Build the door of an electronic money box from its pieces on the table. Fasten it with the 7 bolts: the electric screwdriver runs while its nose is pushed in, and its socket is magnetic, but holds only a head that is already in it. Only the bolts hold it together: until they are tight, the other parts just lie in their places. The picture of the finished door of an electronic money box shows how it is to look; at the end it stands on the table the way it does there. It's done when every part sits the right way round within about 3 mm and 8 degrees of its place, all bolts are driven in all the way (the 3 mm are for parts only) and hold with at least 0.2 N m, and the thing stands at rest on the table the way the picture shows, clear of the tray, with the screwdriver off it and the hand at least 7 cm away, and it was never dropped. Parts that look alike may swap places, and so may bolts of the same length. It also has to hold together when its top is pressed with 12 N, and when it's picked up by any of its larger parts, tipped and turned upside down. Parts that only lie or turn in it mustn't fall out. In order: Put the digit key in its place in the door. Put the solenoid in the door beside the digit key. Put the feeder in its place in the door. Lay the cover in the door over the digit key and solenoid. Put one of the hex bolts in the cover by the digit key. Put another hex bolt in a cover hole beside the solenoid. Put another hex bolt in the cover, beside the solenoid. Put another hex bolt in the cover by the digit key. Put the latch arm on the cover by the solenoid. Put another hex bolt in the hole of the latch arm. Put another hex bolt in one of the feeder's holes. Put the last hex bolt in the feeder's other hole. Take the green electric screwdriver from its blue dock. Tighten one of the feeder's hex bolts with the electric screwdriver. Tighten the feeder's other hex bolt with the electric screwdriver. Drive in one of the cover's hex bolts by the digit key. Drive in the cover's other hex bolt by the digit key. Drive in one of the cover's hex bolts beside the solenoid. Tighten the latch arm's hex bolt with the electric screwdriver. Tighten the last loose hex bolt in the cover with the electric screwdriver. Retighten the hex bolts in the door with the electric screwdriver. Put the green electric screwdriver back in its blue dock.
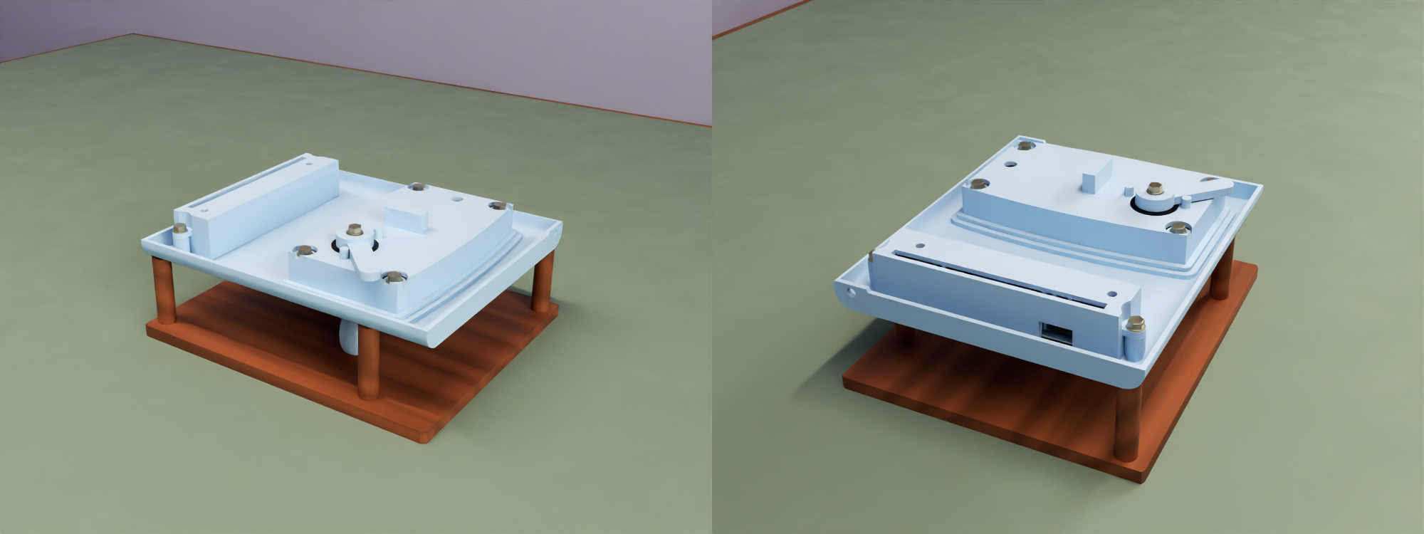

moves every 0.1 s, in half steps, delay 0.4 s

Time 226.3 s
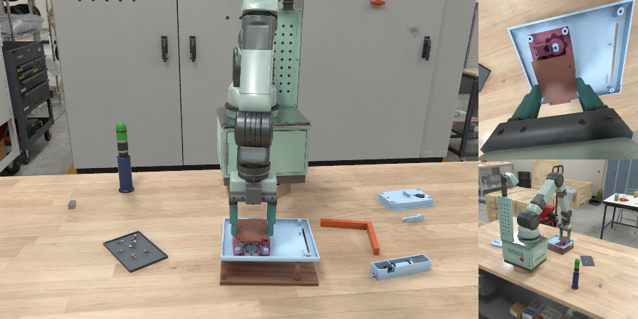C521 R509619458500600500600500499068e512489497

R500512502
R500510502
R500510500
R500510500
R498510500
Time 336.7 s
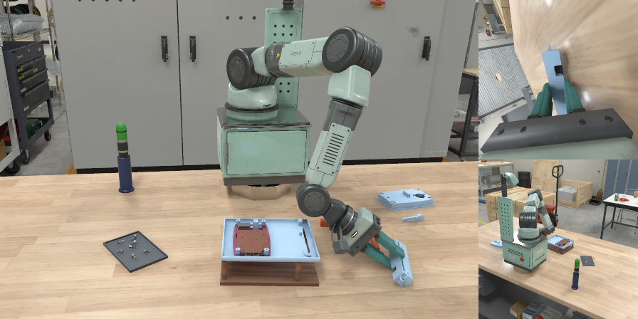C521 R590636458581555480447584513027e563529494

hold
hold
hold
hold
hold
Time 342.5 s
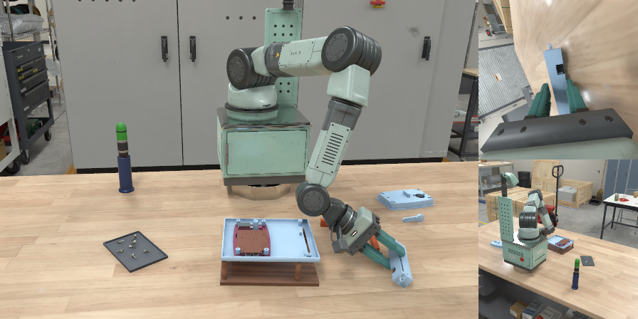C521 R590635458581555480447584513033e563528494

R488486503500492502504
R489488505502486504500
R491490507501480508500
R495494508501472510500e508496505
R499496508501466510500
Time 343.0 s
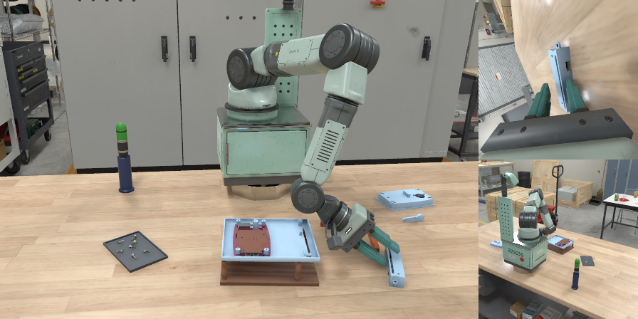C521 R587634459582555482446584512033e561527493

R501498506501464510500
R501500506499462512500
R501502506499460512500e515512508
R499502506499460512500
R499502506497462512500
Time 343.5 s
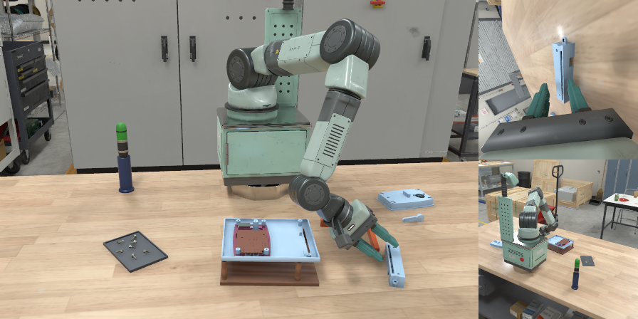C521 R585631461579561500439579499037e561525494

R500500504495462511500
R500502504495462511500
R500502504495462511504
R500502504495462511500e519518510
R500500502493460509500
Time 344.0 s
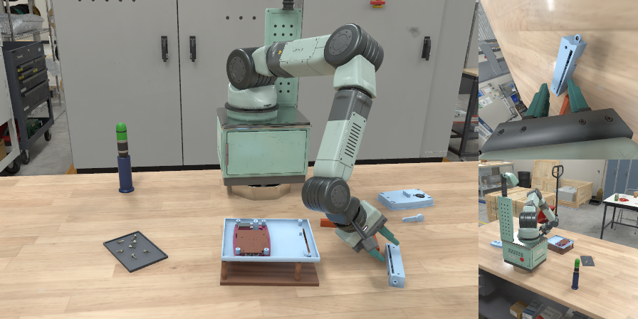C521 R586632462568569525435572476037e564528495

R498500502493462509500
R498500502491462509500
R498500502491462509500
R498500500491462507500
R500500500489462507500e521514514
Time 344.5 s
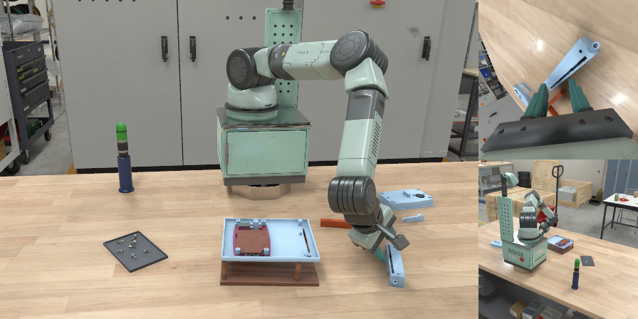C521 R585632463549577541442564450041e568531497

R498500500489462507500
R500500498489460505500
R500500498489460505504
R500500498488462503500
R500498498488462503500
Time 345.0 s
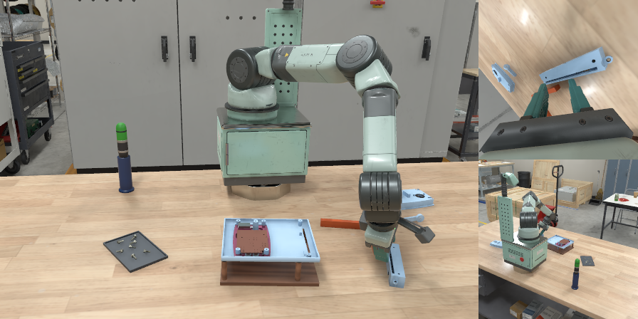C521 R585632463528583548458555428041e572534500

R498498496488462503500
R498500496488462503500
R500500496488462501500e520502522
R502500496488462499500
R504502496488462499500
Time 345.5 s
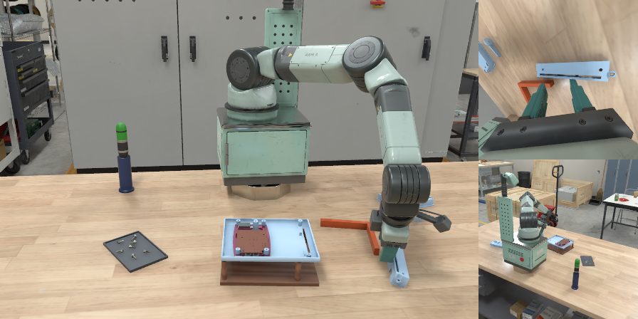C521 R585632463508589545485546412045e576535504

R502502498488462499500
R502502498490460497500
R504502498490460497500
R502502496490462495500
R502500496489462495504
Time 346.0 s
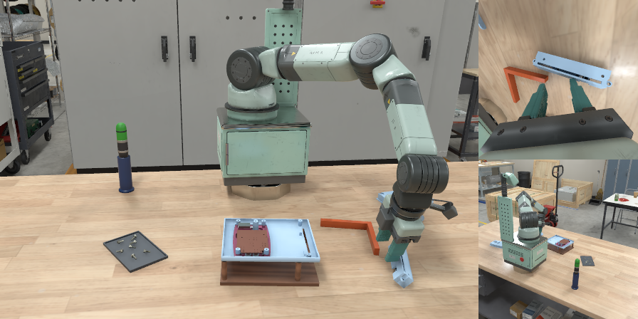C521 R585631461493594534518534408045e582534511

R502498496489462495500e514486524
R504496496490462495500
R505496494491462493500
R505496494491462491500
R504496496491462491500
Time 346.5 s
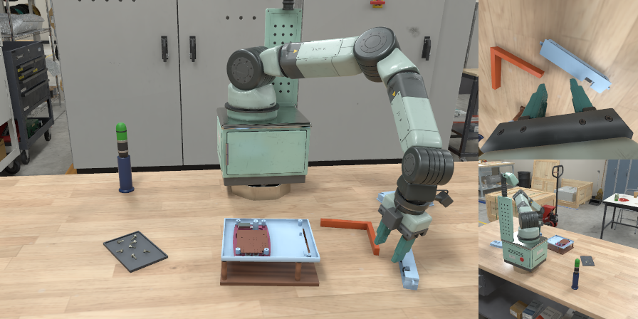C521 R585632461488597522548525416050e585531515

R506498497491462491500
R506498497493462491500
R506500497493462491500e497480506
R506500497493462489500
R508500497495462489500
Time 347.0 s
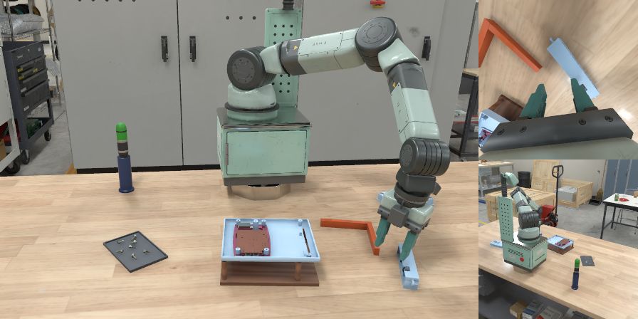C521 R587631459489599510575515436049e586525519

R506498497497468490500
R506498499497472492504
R502500498499480494500
R502500498498486496500
R500500500500492498497
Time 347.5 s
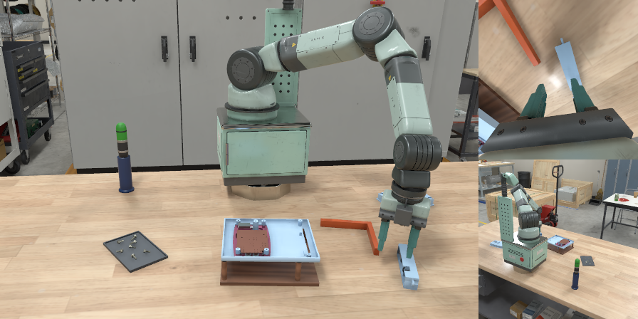C521 R588631458496600501593504464049e584520519

hold
R500500500500500500500
hold
hold
hold
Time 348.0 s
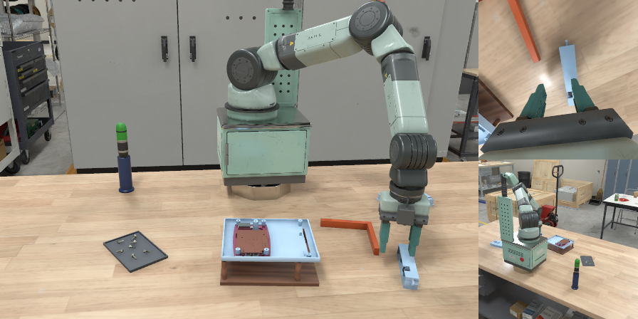C521 R589630458500600500597500477050e582516518

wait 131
R502502500500500500497
R508504499
R516508498500500500490
R527512495
R529516495
R525516495
R515516496500500500497
R508514499
